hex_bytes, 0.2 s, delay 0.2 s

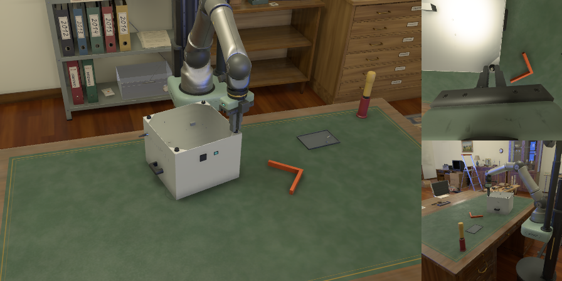R 101 851 1310, 0 100 0, 79 -1 61, 13. Base. Camera 1065, 1 57 82, 100 -2 0

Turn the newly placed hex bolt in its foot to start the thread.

800800800800800800E51800800800
